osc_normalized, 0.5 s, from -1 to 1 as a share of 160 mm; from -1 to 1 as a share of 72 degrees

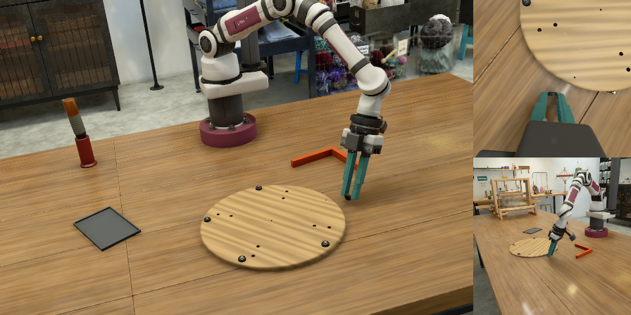R 483 162 25, 18 -32 -93, -87 -49 0, 15. Camera 1395 -280 634, -88 19 -45, 25 96 -10

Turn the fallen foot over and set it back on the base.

[0.000, 0.006, -0.050, 0.000, 0.000, 0.000, 0.67]
